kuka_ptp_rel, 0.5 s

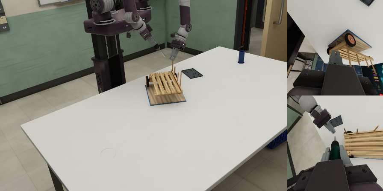R joints -6 -10 74 109 103 36 -141, 290 -33 298, 15 60 -79, 76 -58 -29, 31. L joints 9 44 57 76 62 38 -2, 332 111 147, -15 -57 -81, 94 -34 7, 2. Torso joints 882. Base. Camera 1249 -1344 794, -56 69 -47, 80 60 -8

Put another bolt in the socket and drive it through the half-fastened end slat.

R: PTP_REL {A1 -1.82, A2 3.16, A3 1.85, A4 -3.12, A5 4.17, A6 1.71, A7 -3.40}
R: GRIP(21.1)
L: PTP_REL {A1 -0.15, A2 -0.07, A3 -0.09, A4 1.15, A5 1.77, A6 2.48, A7 3.05}
L: GRIP(3.8)
SET_torso({t1 1.1})
